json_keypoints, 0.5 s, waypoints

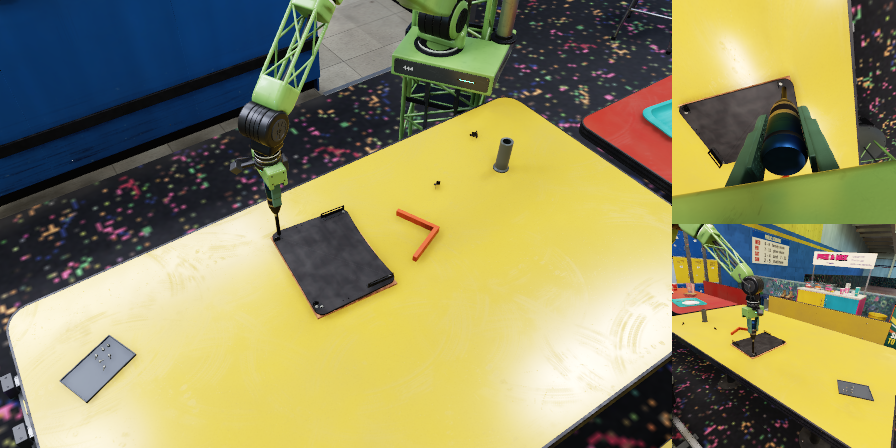R 972 -149 919, 1 -1 -100, -61 -79 0, 36. Base. Camera 1854 472 1971, -61 -31 -73, -42 91 -3
{"arm": {"points": [971.2, -147.9, 1039.2, 989.7, -126.5, 919.2, 955.3, -170.6, 919.1]}, "base": [0.0, 0.0, 0.000]}

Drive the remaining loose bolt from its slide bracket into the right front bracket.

{"arm": {"points": [969.3, -148.7, 1039.5, 976.8, -141.4, 919.5, 964.5, -157.2, 919.4]}, "base": [-0.1, 0.1, 0.000]}
